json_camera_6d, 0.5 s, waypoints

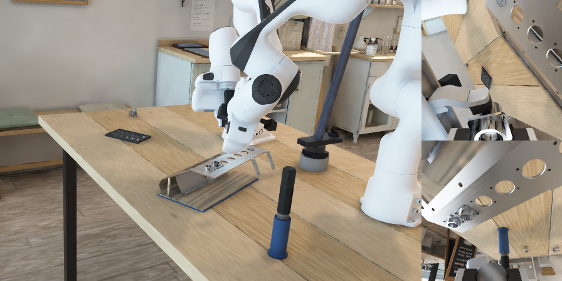R 49 -51 1389, 5 98 -22, 97 0 24, 22. L 57 -51 1356, -24 23 94, -21 94 -28, 34. Camera 595, 8 -95 -31
{"right": {"position": [0.049, -0.051, 1.389], "rotation": [-0.230, 0.221, 0.948, 0.972, 0.002, 0.236], "gripper": 0.022}, "left": {"position": [0.057, -0.051, 1.356], "rotation": [0.947, 0.266, 0.180, -0.209, 0.936, -0.282], "gripper": 0.034}}

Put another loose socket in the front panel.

{"right": {"position": [0.049, -0.051, 1.389], "rotation": [-0.231, 0.221, 0.948, 0.972, 0.002, 0.236], "gripper": 0.000}, "left": {"position": [0.057, -0.051, 1.356], "rotation": [0.947, 0.266, 0.181, -0.209, 0.936, -0.282], "gripper": 0.000}}
